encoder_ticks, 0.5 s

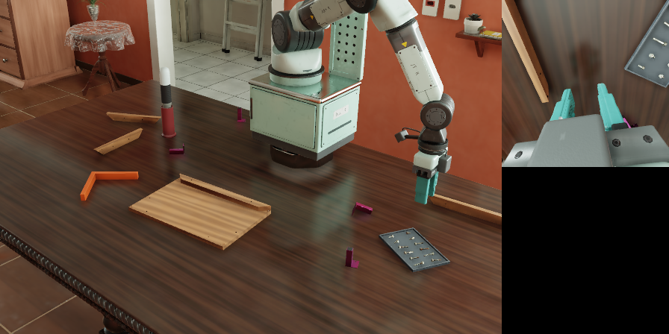R joints -64 56 21 102 -37 29 15, 89 448 63, 0 0 -100, 100 7 0, 38. Camera 1365 983 815, -67 -58 -46, -65 76 0
1316,2685,2282,3207,1630,2381,2221,38

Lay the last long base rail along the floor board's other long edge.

1170,2696,2281,3162,1661,2406,2325,38
